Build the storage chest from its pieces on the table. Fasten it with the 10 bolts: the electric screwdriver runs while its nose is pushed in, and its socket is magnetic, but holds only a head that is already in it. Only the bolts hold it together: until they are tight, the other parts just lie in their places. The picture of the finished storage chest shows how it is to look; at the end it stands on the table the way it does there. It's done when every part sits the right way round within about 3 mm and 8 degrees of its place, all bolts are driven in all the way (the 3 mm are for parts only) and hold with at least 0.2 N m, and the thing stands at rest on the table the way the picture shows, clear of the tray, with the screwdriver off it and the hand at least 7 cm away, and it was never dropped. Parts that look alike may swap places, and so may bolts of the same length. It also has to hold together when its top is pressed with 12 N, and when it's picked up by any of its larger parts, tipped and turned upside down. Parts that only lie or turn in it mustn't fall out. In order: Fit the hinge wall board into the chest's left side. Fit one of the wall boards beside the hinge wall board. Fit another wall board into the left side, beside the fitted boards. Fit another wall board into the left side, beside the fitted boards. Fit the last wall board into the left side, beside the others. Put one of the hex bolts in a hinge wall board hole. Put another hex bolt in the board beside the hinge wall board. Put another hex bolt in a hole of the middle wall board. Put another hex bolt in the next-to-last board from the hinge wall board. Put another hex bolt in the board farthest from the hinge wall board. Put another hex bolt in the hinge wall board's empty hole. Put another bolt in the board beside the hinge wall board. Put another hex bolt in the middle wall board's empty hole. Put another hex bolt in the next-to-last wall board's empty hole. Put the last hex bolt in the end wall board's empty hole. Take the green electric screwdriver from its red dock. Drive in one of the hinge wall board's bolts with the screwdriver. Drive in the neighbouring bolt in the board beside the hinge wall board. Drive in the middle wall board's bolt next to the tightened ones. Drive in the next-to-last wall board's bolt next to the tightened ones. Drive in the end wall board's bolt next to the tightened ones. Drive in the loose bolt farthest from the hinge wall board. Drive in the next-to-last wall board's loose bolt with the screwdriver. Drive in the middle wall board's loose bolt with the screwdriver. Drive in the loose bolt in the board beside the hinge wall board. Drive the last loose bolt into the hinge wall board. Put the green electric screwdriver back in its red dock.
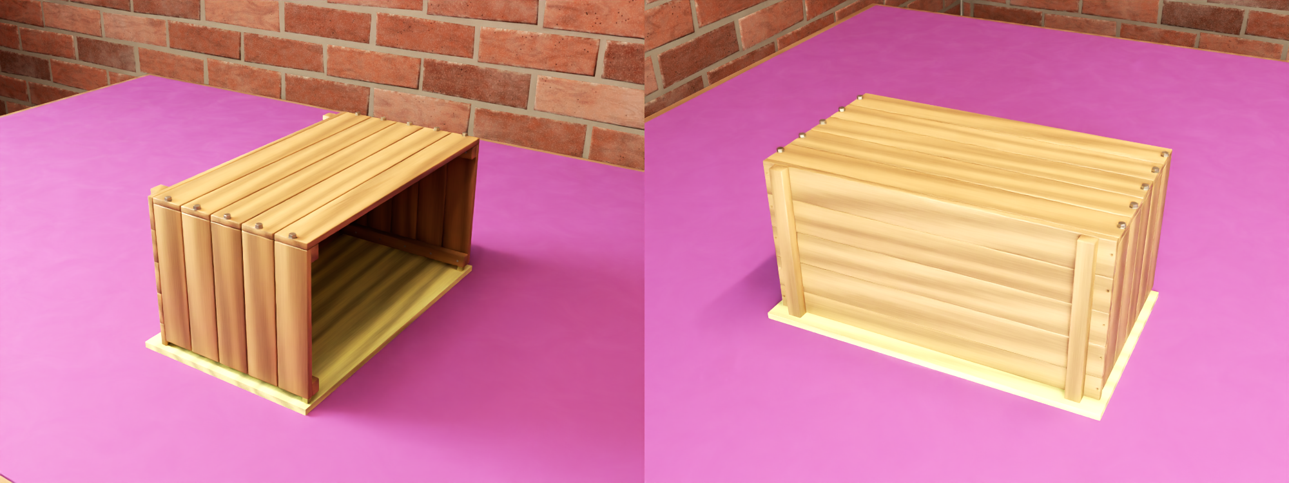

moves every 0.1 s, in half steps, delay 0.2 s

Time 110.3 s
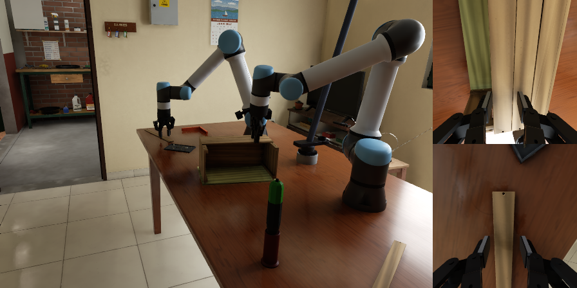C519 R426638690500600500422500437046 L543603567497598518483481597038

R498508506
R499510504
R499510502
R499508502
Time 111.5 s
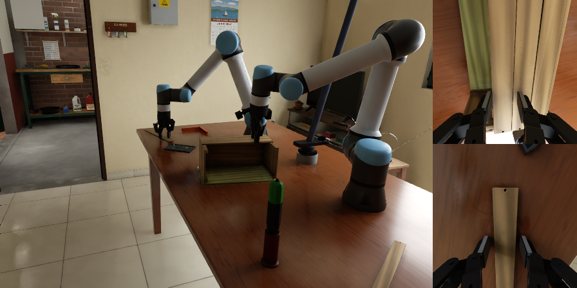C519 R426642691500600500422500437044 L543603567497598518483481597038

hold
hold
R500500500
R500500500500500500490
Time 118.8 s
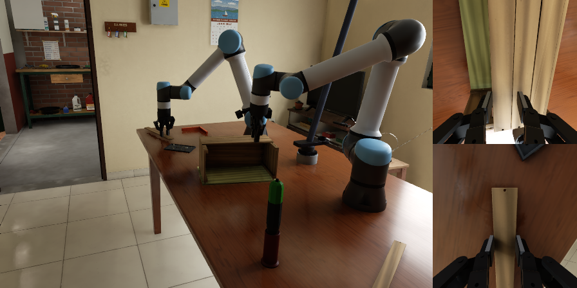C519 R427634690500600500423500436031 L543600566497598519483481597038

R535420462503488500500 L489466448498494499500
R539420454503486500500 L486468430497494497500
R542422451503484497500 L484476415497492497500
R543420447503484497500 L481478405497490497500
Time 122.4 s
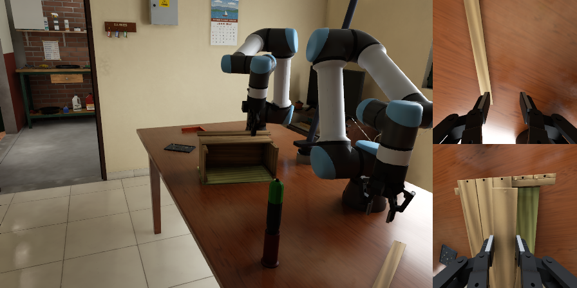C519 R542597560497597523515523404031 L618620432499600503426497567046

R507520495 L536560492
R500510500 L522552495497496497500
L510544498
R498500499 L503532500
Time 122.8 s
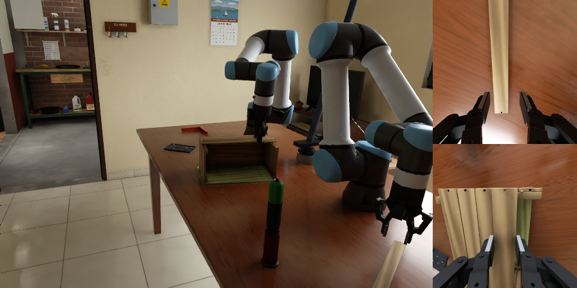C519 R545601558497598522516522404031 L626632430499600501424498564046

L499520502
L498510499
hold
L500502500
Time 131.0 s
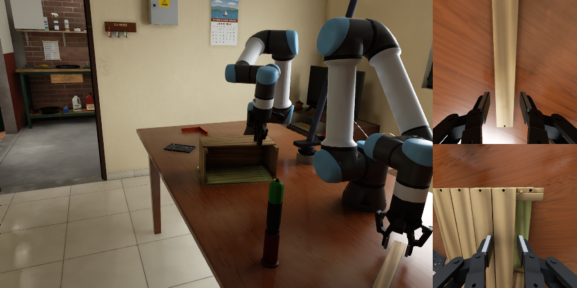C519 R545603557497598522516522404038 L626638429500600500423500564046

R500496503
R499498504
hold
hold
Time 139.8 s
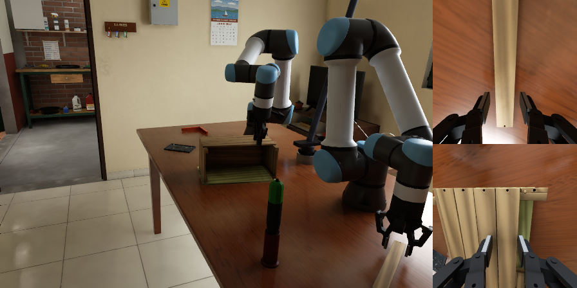C519 R545603559497598521516522404038 L626639429500600500423500564046

L498510499
L500508500500502500500
L500506500
L500506500
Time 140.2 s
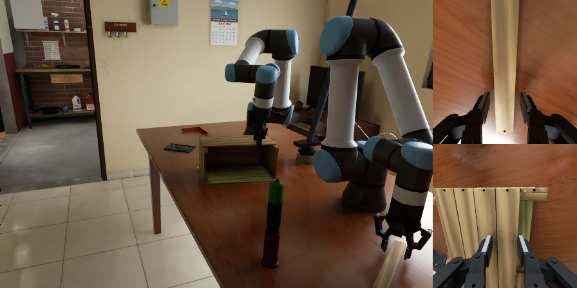C519 R545603559497598521516522404038 L626641429500600501423500564046

L500506500
hold
hold
hold
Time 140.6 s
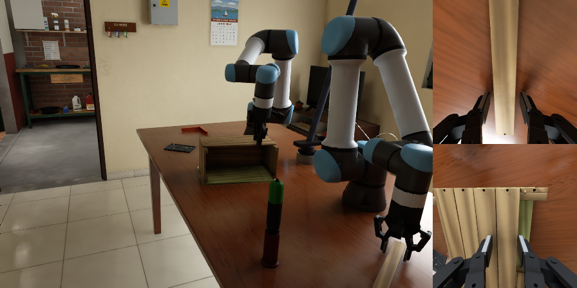C519 R545603559497598521516522404038 L626642429500600501423500564046

L500500500500500500478
hold
hold
hold
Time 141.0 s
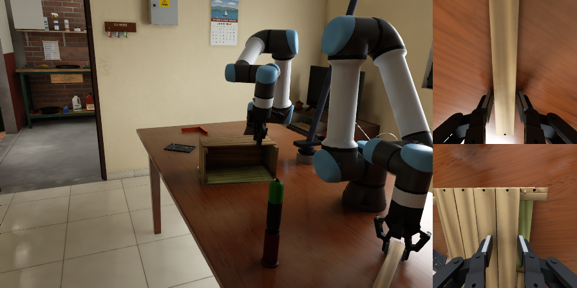C519 R545603559497598521516522404038 L626642429500600501423500564031

hold
L500502500
L500502500500500500490
hold
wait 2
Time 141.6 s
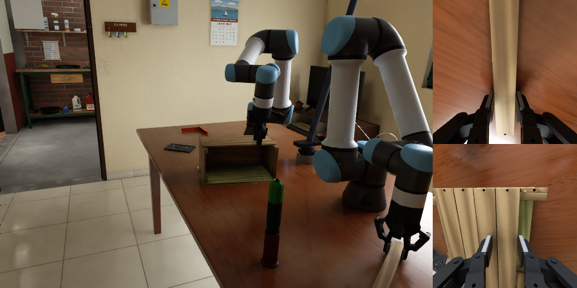C519 R545603559497598521516522404038 L626642429500600500423500564030

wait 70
L500500500
R500498500 L500496500
L497488500
R500492500 L494474500
R500486500 L493460502
R498476506500502500500 L485442503502502501500
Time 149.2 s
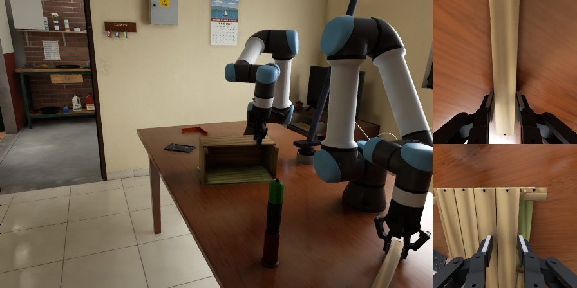C519 R545602559497598522516522404038 L625639429500600501423500564030

R494470516500504500500 L473428503502504501500
R487466534497508500500 L462420507503506500500
R480466548496514502500 L454418508504508501500
R472468566495518503500 L449418507504508501500
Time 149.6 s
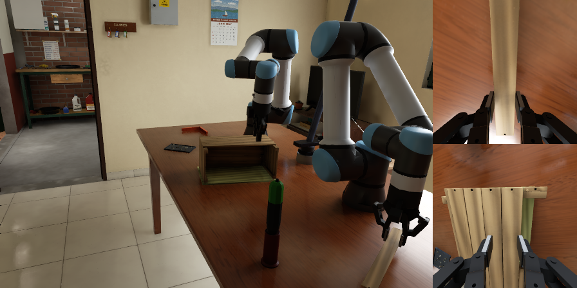C519 R544597561497598521514521403038 L621627430500600500425500566030

R469472582495522503500 L448416508504510501500
R470476587495524503500 L445416508503510503500
R470478587495524503500 L443416509503510503500
R468478586495524503500 L443418511504510501500
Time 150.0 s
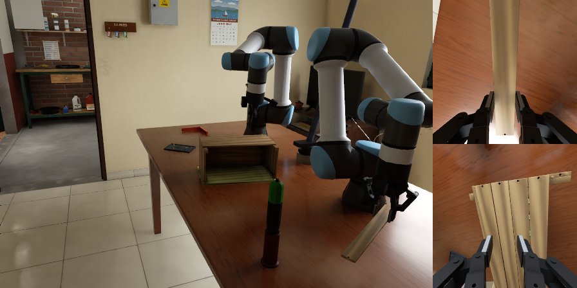C519 R537589579498599516497516401038 L609606432500600502430498571030

R467474588495526503500 L444414513504510501500
R466472592495526503500 L444414513505510504500
R466472592493524502500 L446420511505510504500
R466474592493524502500 L444422510504510501500
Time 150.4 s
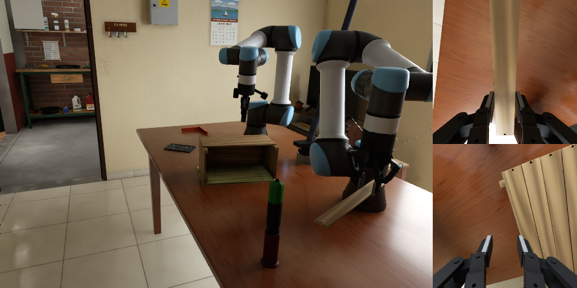C519 R530585596499599512480511403038 L598590435500600504435497576030

R463476592496524502500 L441424513504510501500
R462478594496524502500 L442434524503508503500
R466478592496524502500 L444448534503508503500
R467476588496524502500 L443460548503510503500
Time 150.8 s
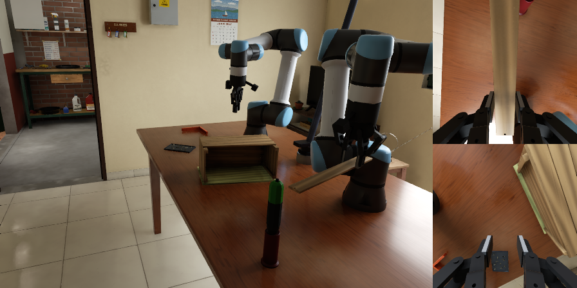C519 R522579619500600506460505408038 L584572439500600506441495581030

R467478585497524500500 L443474564506510502500
R472480576497522500500 L443488575503510503500
R478482560497518500500 L445496579503510503500
R485488542498512499500 L444500584503510503500
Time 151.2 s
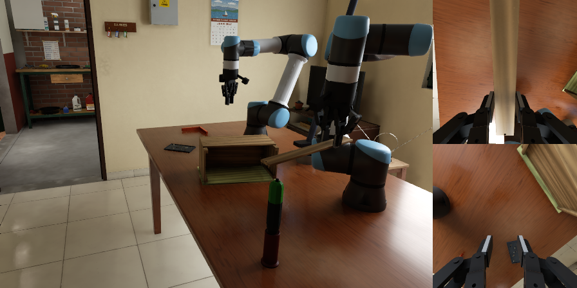C519 R516575635500600502446501416038 L574566450500600509447493584030

R489492528500506500500 L443500585505510504500
R493496515 L441500587503510503500
L443500582503510503500
L444500584505510504500
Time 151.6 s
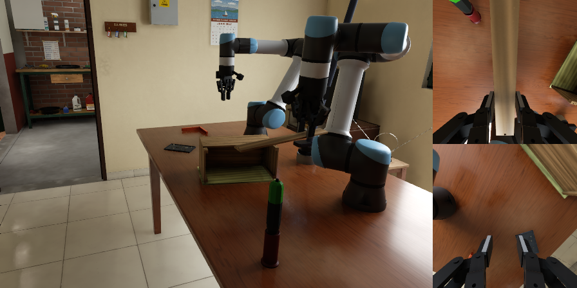C519 R513572644500600500440500420038 L560565471500600510454491588030

L444500587505508504500
R500500500500502500500 L443502585503508503500
L445502582503510503500
L451506582505510504500
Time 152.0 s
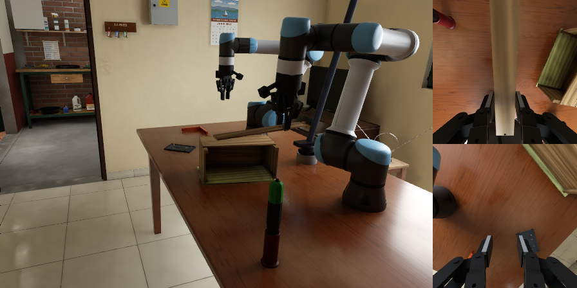C519 R512572644500600500440500420038 L549565487499599511460489591030

L462512581505508504500
L475522581505508504500
L488532582505510504500
L499542581503510503500
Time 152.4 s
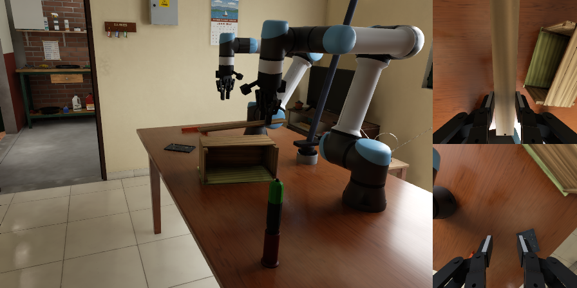C519 R512572644500600500439500421038 L540567505499599513466487593030

L509550582503510503500
L515554584505510504500
L515554584505508504500
L515556584503508503500
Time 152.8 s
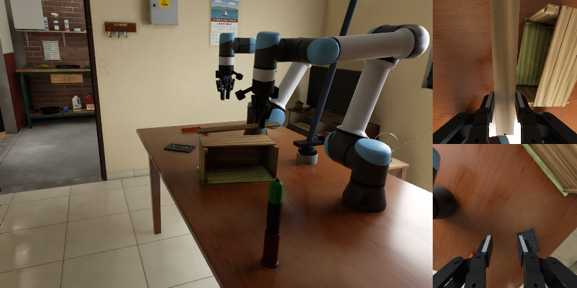C519 R512572644500600500439500421038 L540577523499599515474485595030

L516558582503510503500
L517556572505508504500
L515556560505506504500
L512548542503504503500
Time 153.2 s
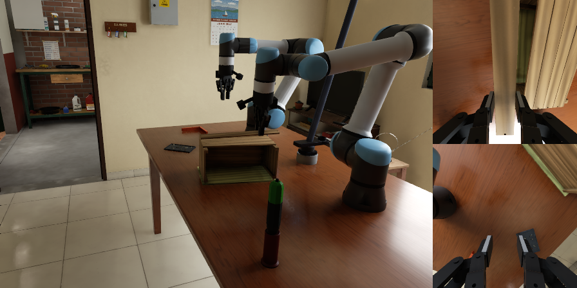C519 R512572644500600500439500421038 L544590543499598517481483597030

L508540528502504501500
L504528514
L502518501
L500510497
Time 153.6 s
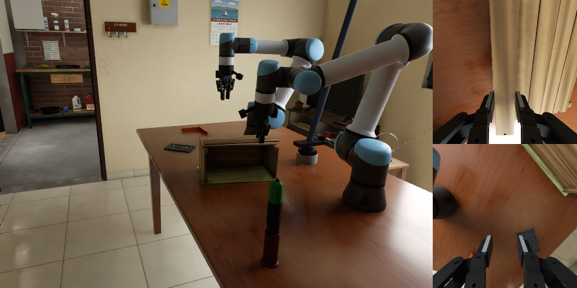C519 R512572644500600500439500421038 L546599550499598518484482597030

hold
hold
hold
hold
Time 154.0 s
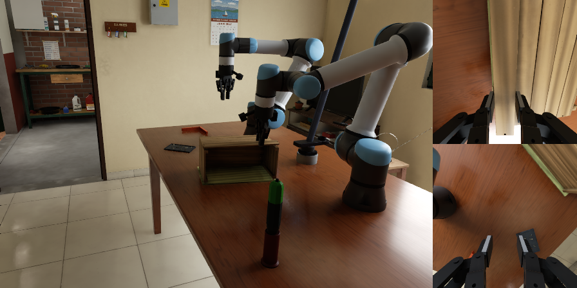C519 R512572644500600500439500421038 L546600549499598519484481597030

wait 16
L502500501499500502500
L502504501
L502508501500498503500
L502508501
L502508501499500502500
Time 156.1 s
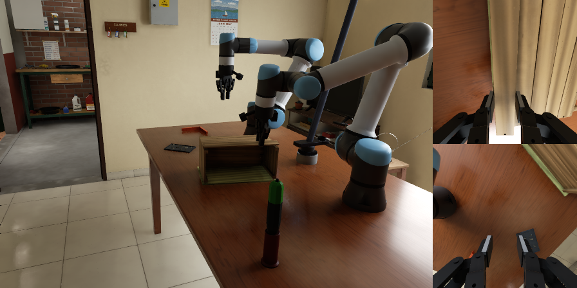C519 R512572644500600500439500421038 L546602550497598518483481597030

L500508500
L500506500
hold
L500502500
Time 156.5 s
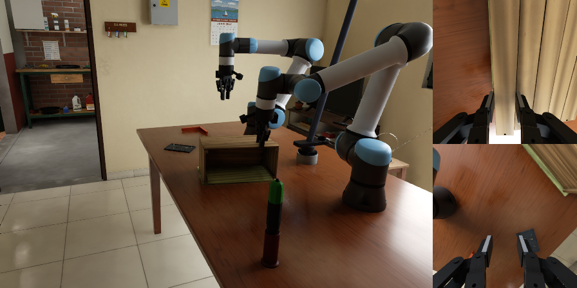C519 R512572644500600500439500421038 L546603550497598518484482597030

hold
L500502500
hold
L500502500
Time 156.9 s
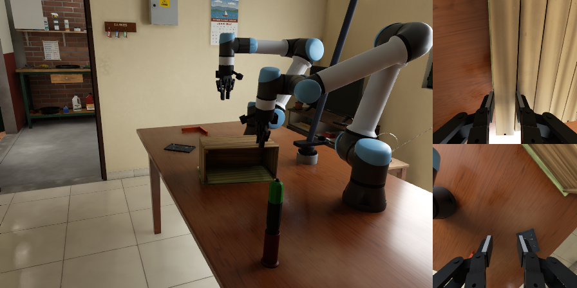C519 R512572644500600500439500421038 L546603550497598518484482597030

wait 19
L500500500500500500514
L500500500500500500508
hold
hold
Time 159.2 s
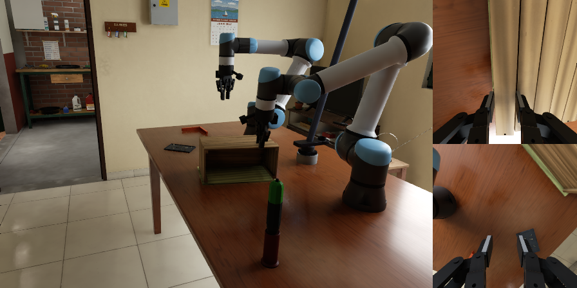C519 R512572644500600500439500421038 L546604550497598518484482597044

hold
L500498500
hold
L500498500
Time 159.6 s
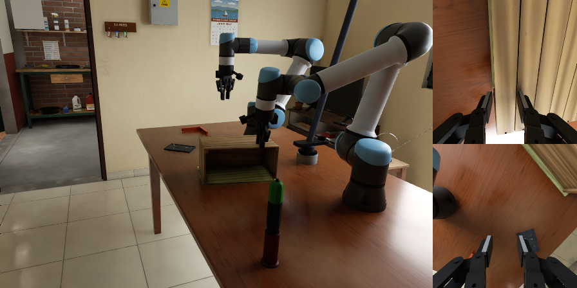C519 R512572644500600500439500421038 L546603550497598518484482597038

hold
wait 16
L499500502
L500498503
L499498504
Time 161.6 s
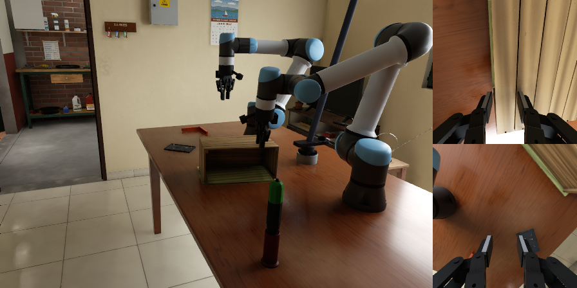C519 R512572644500600500439500421038 L546603550497598518484482597038

L499498504
L500498503
hold
L499500502
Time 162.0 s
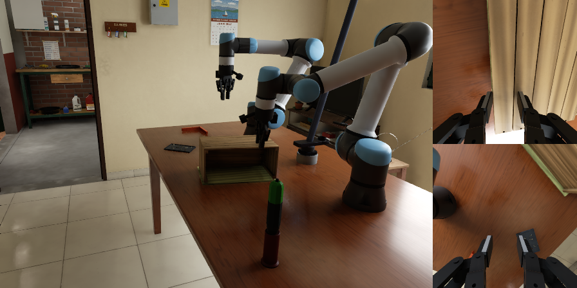C519 R512572644500600500439500421038 L546603550497598518484482597038

L499500502
hold
L500500503
hold
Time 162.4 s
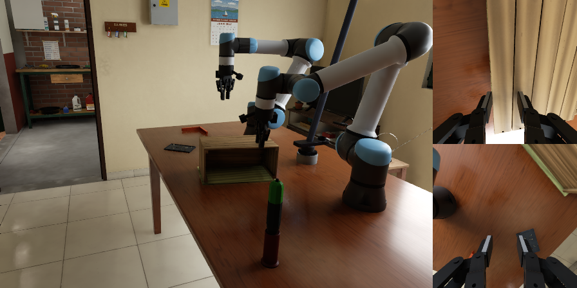C519 R512572644500600500439500421038 L546603551497598518484482597038

hold
L500500500502500501500
hold
hold
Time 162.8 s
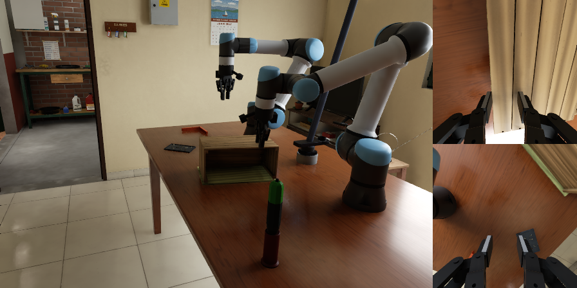C519 R512572644500600500439500421038 L546603551497598518484482597039

hold
hold
hold
hold
hold
L500500503
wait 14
L500500500
hold
hold
hold
hold
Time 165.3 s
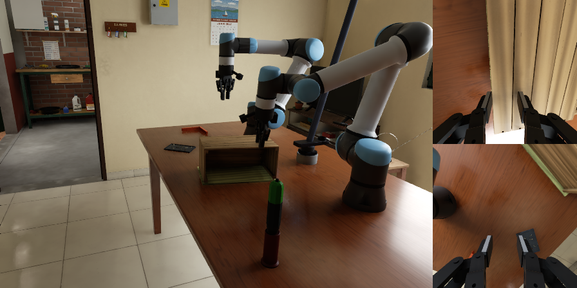C519 R512572644500600500439500421038 L546603551497598518484482597039

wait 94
R496504499501494498500
R486510498503488497500 L500498500
R473524495505480497500 L500492500
R461538493507470495484 L501488498
R447552491508458494500 L505478491498498499500
R433562490511448491500 L509468484498496499500
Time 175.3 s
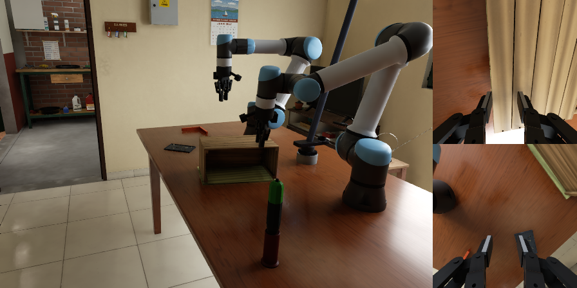C519 R507577643503600504452505412037 L546601551496598518484482597038

R429566487512444489500 L514460475497492497500
R428568486512442489500 L518456463495488496500
R425568486510442488500 L524454447493486496500
R425570489510442485500 L530454434491484495500
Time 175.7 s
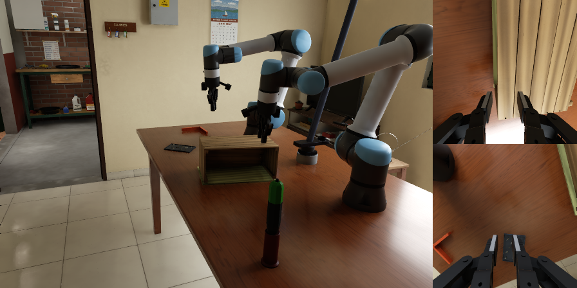C519 R494590641508599513487514402022 L548594546497599516479483596038

R424570487509440484500 L534452426490480494500
R424570485507440482500 L535454425488478492500
R424566485506444481500 L534458426490480494500
R421566485505444478500 L534460426488480495500
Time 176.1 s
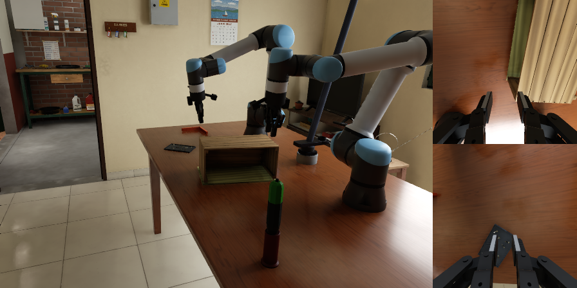C519 R475607638513596525538519409022 L556582530498600509464491593038

R421566485507442477500 L529464438490484497500
R424566485505444475500 L523470451491486495500
R429568487504448477500 L514478465494490495500
R438564492504456480500 L508486475495494496500
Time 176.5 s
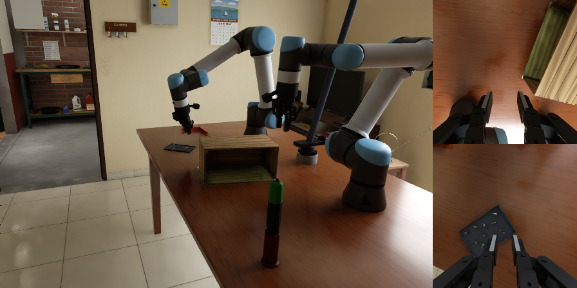C519 R461620635517592534571513431022 L562575518499600503454497589038

R453552494503466484500 L503494487
R464542496502474489500 L501498496
R481528497500484494500
R491518498500494497500
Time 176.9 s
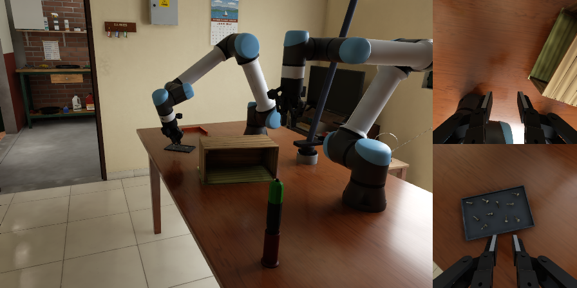C519 R448633633520589542590501456022 L564573514500600501450500587038

hold
R499502502
hold
R500500500
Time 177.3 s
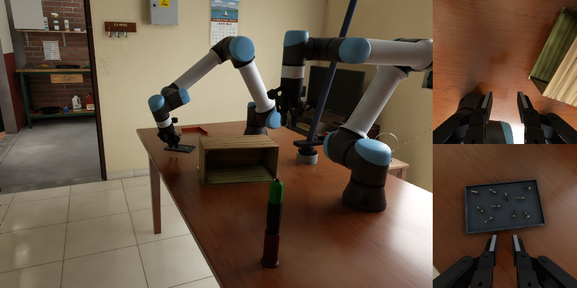C519 R446636633520588543592499460022 L564573514501600500450500587038

hold
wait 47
R500498500
R500494500
R502490501
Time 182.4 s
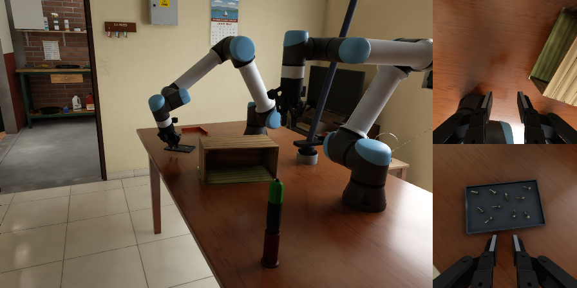C519 R446636633520588543592499460022 L564573514501600500450500587038

R505488504505502497500
R506486508512504495500
R512490513520506489500
R519496521526510485500
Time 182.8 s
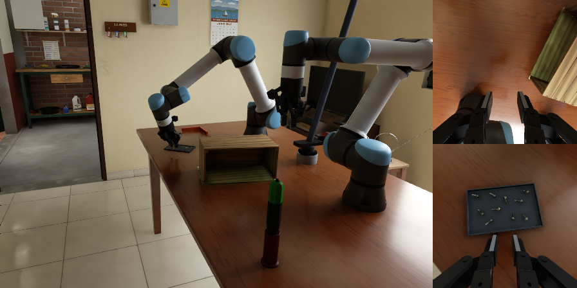C519 R447633634522586547591499458022 L564573514501600500450500587038

R523508525533512483500
R525512524534512482500
R523516520530510484500
R517516517525508487500
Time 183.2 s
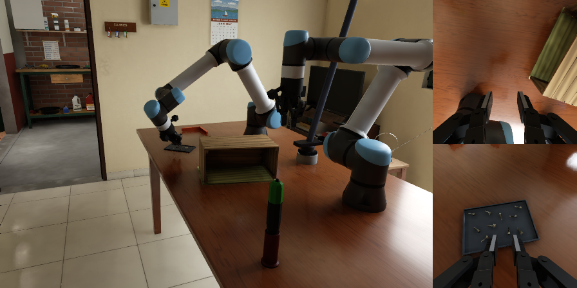C519 R452634638535571561587499451022 L564573514501600500450500587038

R511512509515506492500
R506508505510502495500
hold
hold
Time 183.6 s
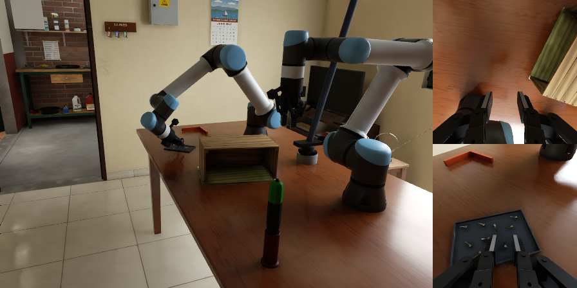C519 R455637641542560568585500448022 L564573514501600500450500587038

hold
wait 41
R500502500500502500493
R499504502
R499508502500504500500
